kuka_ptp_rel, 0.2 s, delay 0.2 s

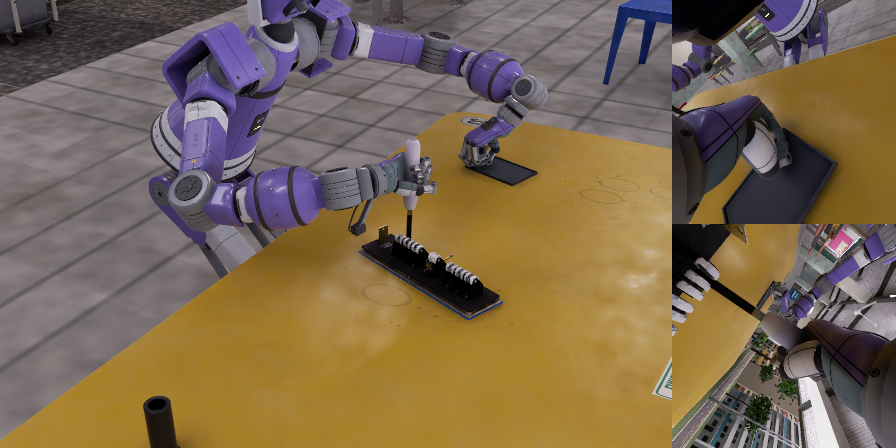R joints 71 53 -30 95 -48 47 23, 612 -158 177, 86 50 -6, -50 86 -5, 0, tips 35 65 102, 21 40 66, 6 39 65, -10 37 59. L joints 103 48 -75 67 114 -101 -115, 494 273 -1, -4 -5 -100, 69 72 -6, 0, tips 18 -41 106, 19 -54 107, 6 -45 63, -10 -43 56. Torso joints 297. Base. Camera 1275 -1522 905, -49 73 -48, 84 54 -3

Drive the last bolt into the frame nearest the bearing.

R: PTP_REL {A1 -0.32, A2 -0.14, A3 0.09, A4 -0.23, A5 0.08, A6 0.10, A7 -0.47}
R: SET_middle({middle_x -1.2, middle_y 0.2, middle_z -0.6})
